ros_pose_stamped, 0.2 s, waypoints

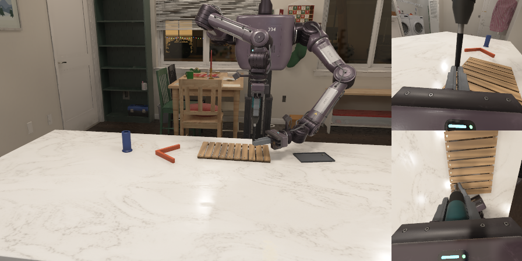R 527 -35 972, 0 0 -100, -100 0 0, 33. L 522 -28 836, 42 -90 -10, -91 -42 0, 2. Base. Camera 1772 -85 1273, -94 -15 -30, -16 99 0
right_pose: {position: {x: 0.5271, y: -0.0352, z: 0.9718}, orientation: {x: 0.707, y: -0.707, z: 0.001, w: 0.002}}
right_gripper: {position: 0.0331}
left_pose: {position: {x: 0.5223, y: -0.0276, z: 0.8363}, orientation: {x: 0.624, y: -0.399, z: 0.567, w: 0.361}}
left_gripper: {position: 0.0023}
base: {forward: 0.0000, left: 0.0000, turn_left: 0.000}

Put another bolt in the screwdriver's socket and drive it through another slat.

right_pose: {position: {x: 0.5268, y: -0.0346, z: 0.9718}, orientation: {x: 0.707, y: -0.707, z: -0.001, w: 0.001}}
right_gripper: {position: 0.0000}
left_pose: {position: {x: 0.5222, y: -0.0270, z: 0.8359}, orientation: {x: 0.624, y: -0.398, z: 0.567, w: 0.361}}
left_gripper: {position: 0.0123}
base: {forward: 0.0000, left: -0.0002, turn_left: 0.000}
